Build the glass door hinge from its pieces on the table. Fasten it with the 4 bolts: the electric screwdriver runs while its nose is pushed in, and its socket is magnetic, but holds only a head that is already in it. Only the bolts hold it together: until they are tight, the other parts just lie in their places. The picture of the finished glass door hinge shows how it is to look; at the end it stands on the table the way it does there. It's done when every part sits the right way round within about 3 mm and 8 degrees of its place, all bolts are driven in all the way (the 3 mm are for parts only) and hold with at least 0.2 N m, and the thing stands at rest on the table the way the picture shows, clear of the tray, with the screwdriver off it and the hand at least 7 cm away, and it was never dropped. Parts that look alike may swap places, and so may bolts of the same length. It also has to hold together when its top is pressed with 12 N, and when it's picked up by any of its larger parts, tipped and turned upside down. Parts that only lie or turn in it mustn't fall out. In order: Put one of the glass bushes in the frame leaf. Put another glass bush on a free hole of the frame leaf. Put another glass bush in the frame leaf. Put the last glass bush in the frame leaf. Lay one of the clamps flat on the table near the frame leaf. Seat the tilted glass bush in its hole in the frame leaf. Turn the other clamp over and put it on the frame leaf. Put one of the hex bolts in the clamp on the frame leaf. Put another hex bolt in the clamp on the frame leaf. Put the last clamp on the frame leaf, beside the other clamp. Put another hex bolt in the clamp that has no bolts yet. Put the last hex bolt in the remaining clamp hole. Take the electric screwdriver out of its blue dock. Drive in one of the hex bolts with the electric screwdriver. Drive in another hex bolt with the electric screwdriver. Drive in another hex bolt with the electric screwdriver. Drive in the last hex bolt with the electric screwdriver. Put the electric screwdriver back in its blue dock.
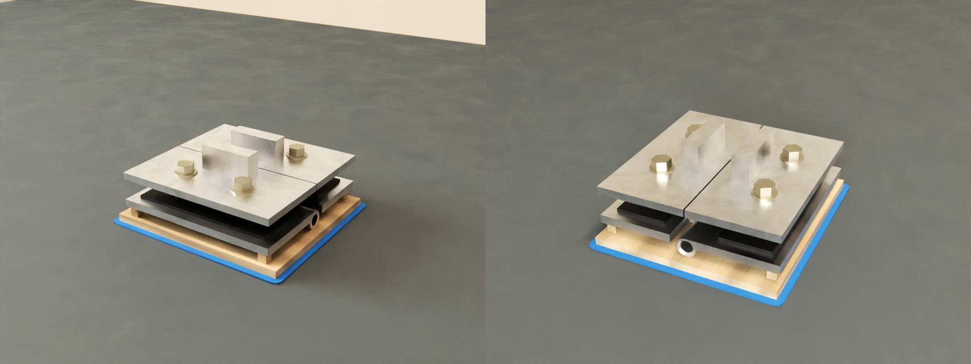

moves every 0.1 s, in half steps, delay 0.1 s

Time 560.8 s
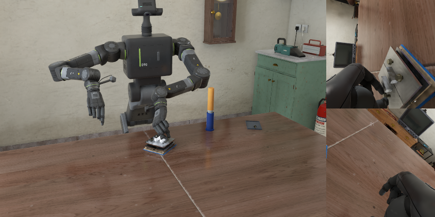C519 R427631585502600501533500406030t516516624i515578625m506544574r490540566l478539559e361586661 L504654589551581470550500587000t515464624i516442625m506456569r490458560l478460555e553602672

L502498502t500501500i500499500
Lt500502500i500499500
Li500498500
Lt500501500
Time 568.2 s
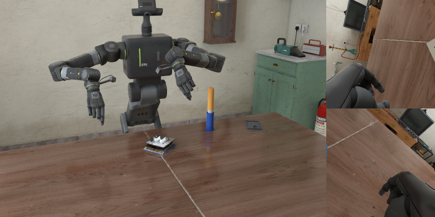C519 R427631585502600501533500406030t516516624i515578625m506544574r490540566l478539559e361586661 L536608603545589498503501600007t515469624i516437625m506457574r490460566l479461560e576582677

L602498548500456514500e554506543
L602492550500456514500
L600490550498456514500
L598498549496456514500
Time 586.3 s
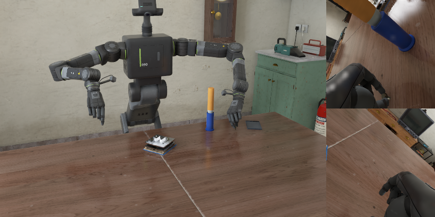C519 R427631585502600500533500406030t516516624i515578625m506544574r490540566l478539559e360586661 L597661638520597484564500577001t515465624i516442625m506457569r490459561l479460555e611577730

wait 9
L500498500
L500492500
L500482502
L499470504
L497452504
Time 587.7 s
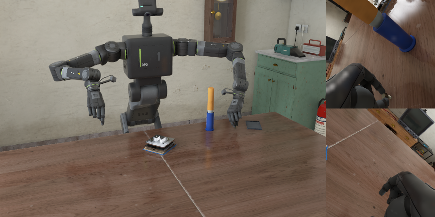C519 R427631585502600501533500406030t516516624i515578625m506544574r490540566l478539559e360586661 L597658638520597484564500577001t516465624i516442625m506457569r490459561l479460555e611575731

L497434504
L497418504
L498406502
L498398500
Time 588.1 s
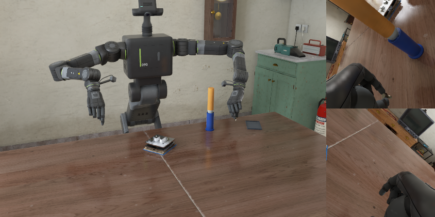C519 R427631585502600500533500406030t516516624i515578625m506544574r490540566l478539559e360586661 L596642639520597483564500577001t516465624i516442625m506457569r490459561l479460555e612571736

L500394500
L498390500e500468512
L496390501
L498388502
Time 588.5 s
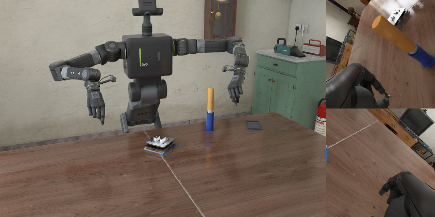C519 R427631585502600500533499406030t516516624i515578625m506544574r490540566l478539559e361586661 L596620638520597483564500577001t516465624i516442625m506457569r490459561l479460555e612565739

L499390504
L500388502
L496396499
L485412490500500502500e495468481
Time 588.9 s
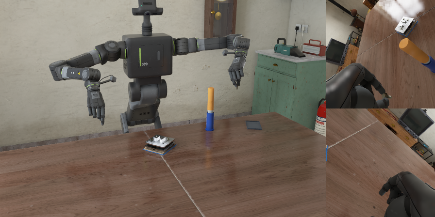C519 R427631585502600500533500406030t516516624i515578625m506544574r490540566l478539559e361586661 L596598639520597483564500577001t516465624i516442625m506457569r490459561l479460555e612560739

L469430477
L447452464498500502500
L424476454495500503500
L411490448493500503500e488480448
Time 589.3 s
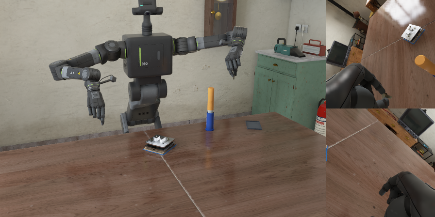C519 R427631585502600500533500406030t516516624i515578625m506544574r490540566l478539559e361586661 L588588633518597482564502577001t516465624i516442625m506457569r490459561l479460555e611556734

L409498448493500503500
L409498448493500505500
L407500447493500505500t500496499e475482436
L405498447493500505500
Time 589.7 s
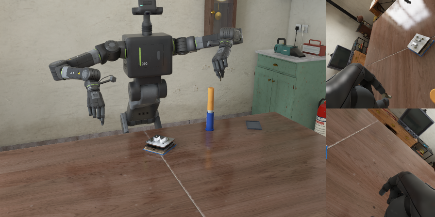C519 R427631585502600500533500406030t516516624i515578625m506544574r490540566l478539559e361586661 L567588620515596478563508577001t516465624i516442625m506457569r490459561l479460555e607551718

L403496447493500503500
R500492500498500500500 L403494445493500505500e462478429
L405500447493502505500
L409500448493500505500
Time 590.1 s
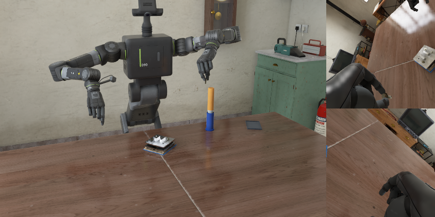C519 R427631585502600500533499406030t516516624i515578625m506544574r490540566l478539559e360586661 L546587608512596474563513576001t516465624i516442625m506457569r490459561l479460555e599547704

L411506448493500503500
L411502446493500503500e446490433
L409500448493500505500
L416504453493500505500
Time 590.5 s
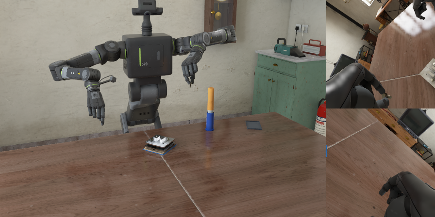C519 R427631585502600500533499406030t516516624i515578625m506544574r490540566l478539559e361585661 L527588596510595471563517576001t516465624i516442625m506457569r490459561l479460555e587545689

L425516458493500503500e445504449
L439530464493500503500
L455546475
L468556483
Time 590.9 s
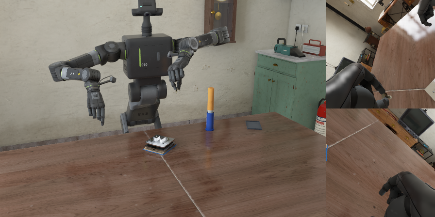C519 R427631585502600500533499406030t516516624i515578625m506544574r490540566l478539559e360586661 L514594588508594468562521575001t516465624i516442625m506457569r490459561l479460555e578548680

L475570490498500502500e481530477
Re500496500 L481574493
L483572495498500502500
L481570491
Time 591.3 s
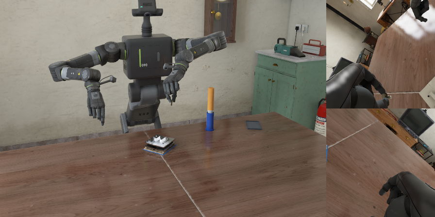C519 R427631585502600500533499406030t516516624i515578625m506544574r490540566l478539559e360587661 L510608586507594467562522575001t516465624i516442625m506457569r490459561l479460555e575553677

L479582491
L480580487498500502500
L480576487
L481574489
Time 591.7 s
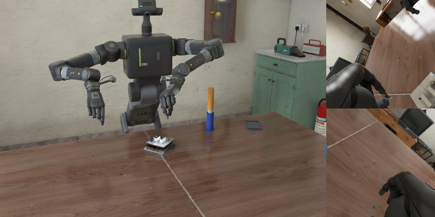C519 R427631585502600500533499406030t516516624i515578625m506544574r490540566l478539559e360586661 L505624583506594466562523575001t516465624i516442625m506457569r490459561l479460555e571563673

L479572491498500502500
L481570493
L484566496e475550490
L488558498498500500500
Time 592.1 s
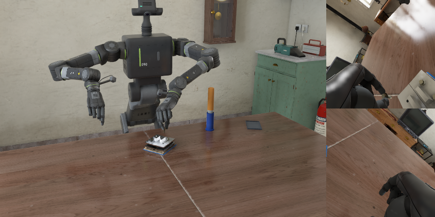C519 R427631585502600500533499406030t516516624i515578625m506544574r490540566l478539559e360586661 L500641581505594466562524575001t516465624i516442625m506457569r490459561l479460555e565577669

L496548501
L498530502
L500520502
L500510502498500500500
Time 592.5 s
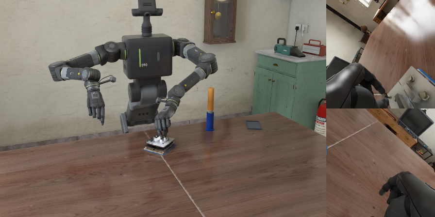C519 R427631585502600500533499406030t516516624i515578625m506544574r490540566l478539559e360586661 L499649581506594465562524575001t516465624i516442625m506457569r490459561l479460555e563582669

hold
L502498502
hold
hold
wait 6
